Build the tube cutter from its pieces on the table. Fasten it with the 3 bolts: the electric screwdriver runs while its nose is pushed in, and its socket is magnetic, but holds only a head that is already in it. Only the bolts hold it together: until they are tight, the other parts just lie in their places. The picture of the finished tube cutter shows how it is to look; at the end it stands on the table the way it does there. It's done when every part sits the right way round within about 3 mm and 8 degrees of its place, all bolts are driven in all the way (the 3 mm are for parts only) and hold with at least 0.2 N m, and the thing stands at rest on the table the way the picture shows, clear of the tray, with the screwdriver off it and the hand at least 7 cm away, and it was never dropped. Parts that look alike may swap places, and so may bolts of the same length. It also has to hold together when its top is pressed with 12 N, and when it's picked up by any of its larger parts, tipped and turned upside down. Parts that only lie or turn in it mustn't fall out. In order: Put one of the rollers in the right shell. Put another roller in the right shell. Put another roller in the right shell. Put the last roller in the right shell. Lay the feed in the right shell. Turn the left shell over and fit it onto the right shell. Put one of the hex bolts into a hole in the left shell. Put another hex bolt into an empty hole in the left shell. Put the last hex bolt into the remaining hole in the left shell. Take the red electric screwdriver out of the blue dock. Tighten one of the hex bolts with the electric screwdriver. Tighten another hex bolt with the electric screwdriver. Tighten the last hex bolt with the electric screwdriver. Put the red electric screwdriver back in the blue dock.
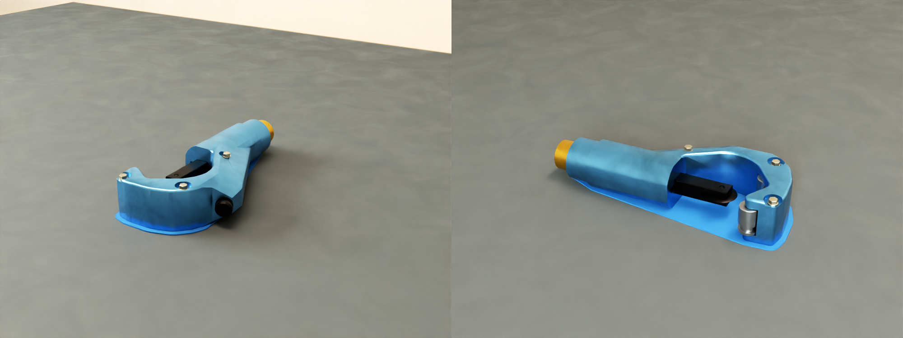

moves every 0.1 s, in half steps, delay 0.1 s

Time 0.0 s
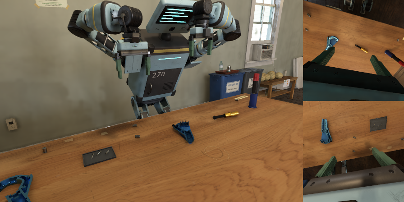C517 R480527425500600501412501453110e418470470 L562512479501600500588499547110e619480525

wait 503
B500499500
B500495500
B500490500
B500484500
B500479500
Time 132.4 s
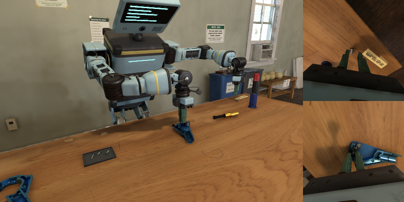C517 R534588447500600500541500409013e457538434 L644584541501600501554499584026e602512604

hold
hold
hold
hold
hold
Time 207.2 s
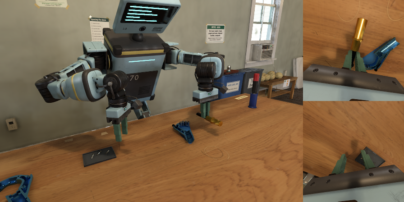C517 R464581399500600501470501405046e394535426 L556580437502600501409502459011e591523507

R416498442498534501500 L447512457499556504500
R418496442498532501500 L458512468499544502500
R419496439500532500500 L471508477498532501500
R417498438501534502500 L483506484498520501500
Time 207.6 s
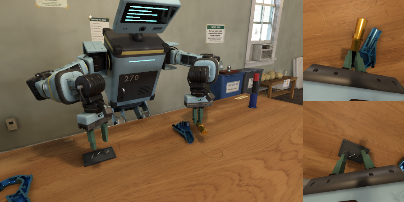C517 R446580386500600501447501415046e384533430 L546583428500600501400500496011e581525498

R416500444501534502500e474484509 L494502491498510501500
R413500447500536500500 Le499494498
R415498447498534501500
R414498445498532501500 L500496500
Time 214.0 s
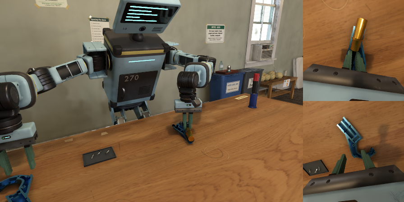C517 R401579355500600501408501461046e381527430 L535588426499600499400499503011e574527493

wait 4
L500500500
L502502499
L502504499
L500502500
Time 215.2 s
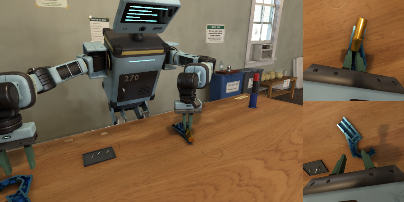C517 R401579355500600501408501461046e381527430 L535589426499600499400499503011e574527493

L501502504
R500500500
L501502504
L501502504
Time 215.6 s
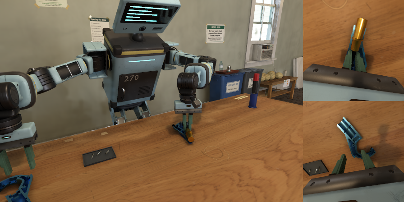C517 R401579355500600501408501461046e381527430 L535589427499600498400499503011e575527494

L500502506
hold
hold
hold
L499502502
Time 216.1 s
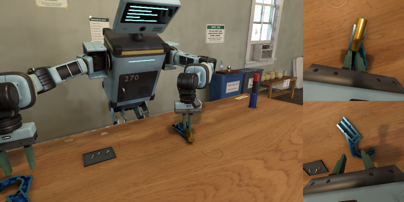C517 R401579355500600501408501461046e381527430 L535589427499600499400499503011e575528494

L498502501
hold
L496498499
L496500499
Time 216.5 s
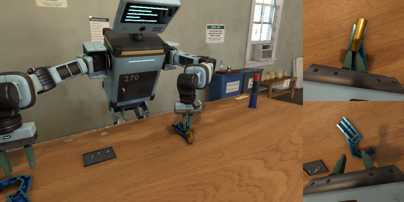C517 R401579355500600501408501461046e381527430 L535590427499600499400499503011e574528494

hold
L499500498
L502500499
L504500499
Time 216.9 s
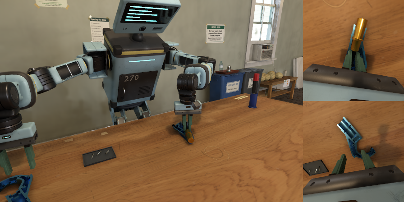C517 R401579355500600501408501461046e381527430 L535590427500600500400500503011e574528493

L504500499
L504500499
L504502499
L502504499
L500502500
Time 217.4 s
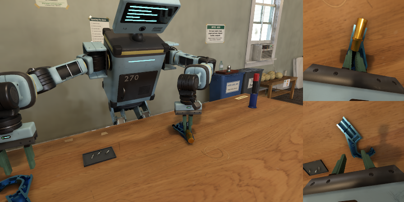C517 R401579355500600501408501461046e381527430 L535590427499600500400499503011e574528494

L500500500500500500500
L500502500
hold
hold
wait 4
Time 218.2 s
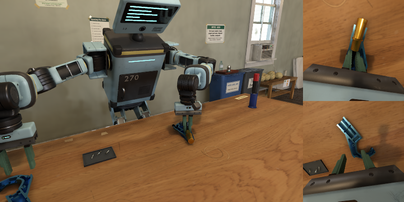C517 R401579355500600501408501461046e381527430 L535591427499600500400499503011e574528494

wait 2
Le495528505
L500504500500500500515
L499504498500500500508
hold
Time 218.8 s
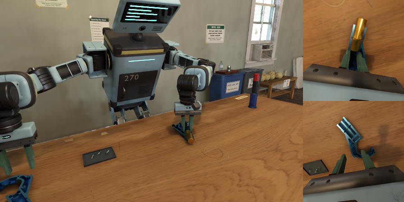C517 R401579355500600501408501461046e381527430 L535591427499600500400499503021e573532494

L502500499
L502496499
L502482499
L500470500
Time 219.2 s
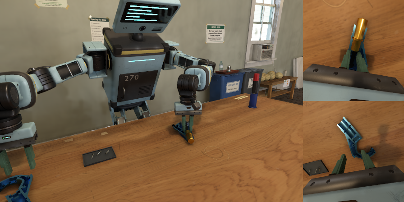C517 R401579355500600501408501461046e381527430 L535591427499600500400499503019e573532494

L501464502
L501464502
L500470500
L498478499
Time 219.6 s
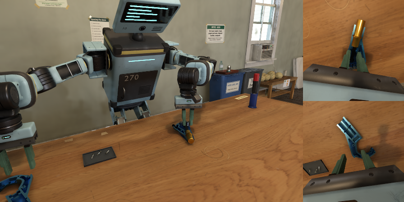C517 R401579355500600501408501461046e381527430 L535583427499600500400499503019e575528494

L498488501
hold
hold
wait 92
R500504500
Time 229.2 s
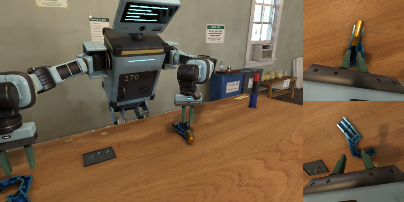C517 R401579355500600501408501461046e381527430 L535580427499600500400499503019e575527494

R500510500
R502522499
R502532501
R502536499498498501500
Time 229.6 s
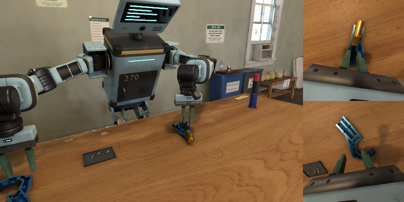C517 R401582355500600501408501461046e382528430 L535580427499600500400499503019e575527494

R501538498
R501534498
R502528499
R500522500
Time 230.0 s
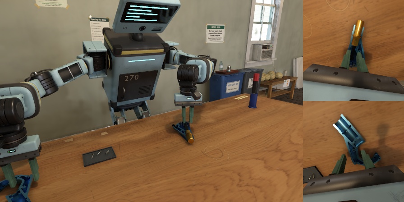C517 R402589355500600500408500460046e383531430 L535580427499600500400499503019e575527494

R500518500
R500514500
R499510498
R498506499
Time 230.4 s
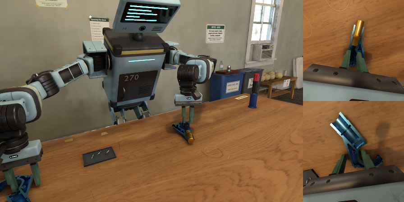C517 R402594355500600500408500460046e383533430 L535580427499600500400499503019e575527494

hold
hold
hold
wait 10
R500500500500500500460
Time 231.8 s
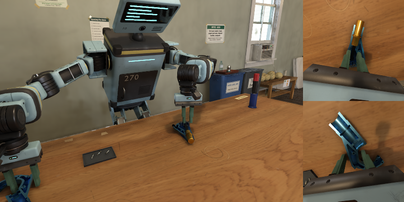C517 R401594355500600500408500460046e384533430 L535580427499600500400499503019e575527494

R500500500500500500460
R500500500500500500460
R500500500500500500471
hold
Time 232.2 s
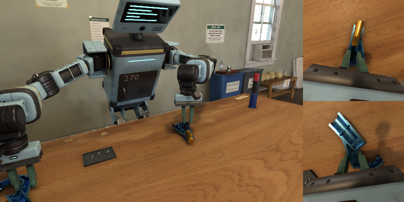C517 R401594355500600500408500460028e384533430 L535580427499600500400499503019e575527494

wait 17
L500500500500500500533
R502496499 L498498499497500505500
R502492499 L496496499496500507500
R504482501499500498500 L489492499490500517500
R505470505501500498500 L481484497485500529500
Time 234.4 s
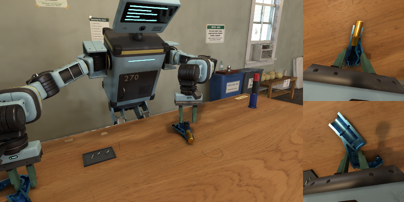C517 R402594355500600500408500460027e384533430 L535580427497600498400497503045e576527495

R519460516504500493500 L474474497480500541500
R535452528506500486500e477482506 L467466494474500551500
R551448542511498480500 L467462494470500556500
R564446553514498475500 L470460496469500554500
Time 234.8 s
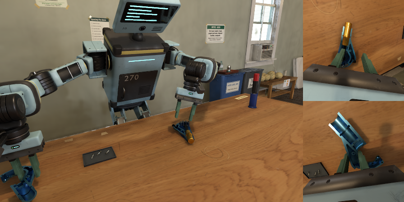C517 R406586358506600503408507461027e380530431 L529575426469594484405469506052e583533502

R575450560515498471500 L472460495471500554500
R576452564516498469500 L471462493473500553500
R573456563516498469500 L472462495473500553500
R575460560516498469500 L470460498471502554500
